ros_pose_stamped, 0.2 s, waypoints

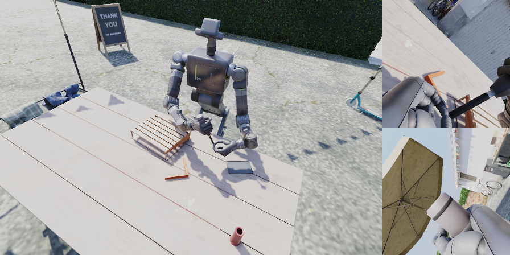R 486 224 316, -42 76 49, 90 43 10, 0, tips 35 63 103, 20 36 70, 6 34 70, -9 30 66, -21 29 65. L 476 234 130, -6 -99 -13, -97 3 23, 0, tips 17 -41 106, 19 -53 107, 7 -45 63, -11 -43 56, -22 -41 51. Base. Camera 1292 431 948, -70 -29 -65, -42 90 5
right_pose: {position: {x: 0.4862, y: 0.2237, z: 0.3160}, orientation: {x: -0.228, y: -0.448, z: -0.481, w: 0.718}}
right_gripper: {position: 0.0000}
right_thumb: {thumb_x: 0.0355, thumb_y: 0.0628, thumb_z: 0.1031}
right_index: {index_x: 0.0197, index_y: 0.0359, index_z: 0.0702}
right_middle: {middle_x: 0.0056, middle_y: 0.0343, middle_z: 0.0700}
right_ring: {ring_x: -0.0089, ring_y: 0.0300, ring_z: 0.0663}
right_little: {little_x: -0.0210, little_y: 0.0287, little_z: 0.0647}
left_pose: {position: {x: 0.4763, y: 0.2338, z: 0.1305}, orientation: {x: 0.575, y: -0.483, z: 0.394, w: 0.531}}
left_gripper: {position: 0.0000}
left_thumb: {thumb_x: 0.0173, thumb_y: -0.0410, thumb_z: 0.1061}
left_index: {index_x: 0.0190, index_y: -0.0531, index_z: 0.1073}
left_middle: {middle_x: 0.0068, middle_y: -0.0452, middle_z: 0.0626}
left_ring: {ring_x: -0.0106, ring_y: -0.0429, ring_z: 0.0562}
left_little: {little_x: -0.0220, little_y: -0.0414, little_z: 0.0509}
base: {forward: 0.0000, left: 0.0000, turn_left: 0.000}

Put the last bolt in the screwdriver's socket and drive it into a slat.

right_pose: {position: {x: 0.4854, y: 0.2247, z: 0.3132}, orientation: {x: -0.229, y: -0.442, z: -0.482, w: 0.721}}
right_thumb: {thumb_x: 0.0339, thumb_y: 0.0657, thumb_z: 0.1014}
right_index: {index_x: 0.0215, index_y: 0.0456, index_z: 0.0556}
right_middle: {middle_x: 0.0052, middle_y: 0.0433, middle_z: 0.0589}
right_ring: {ring_x: -0.0109, ring_y: 0.0432, ring_z: 0.0516}
right_little: {little_x: -0.0215, little_y: 0.0387, little_z: 0.0471}
left_pose: {position: {x: 0.4761, y: 0.2345, z: 0.1299}, orientation: {x: 0.574, y: -0.483, z: 0.395, w: 0.530}}
left_gripper: {position: 0.0003}
left_thumb: {thumb_x: 0.0202, thumb_y: -0.0547, thumb_z: 0.0975}
left_index: {index_x: 0.0220, index_y: -0.0394, index_z: 0.0974}
left_ring: {ring_x: -0.0108, ring_y: -0.0430, ring_z: 0.0560}
left_little: {little_x: -0.0213, little_y: -0.0415, little_z: 0.0516}
base: {forward: -0.0001, left: 0.0000, turn_left: 0.000}
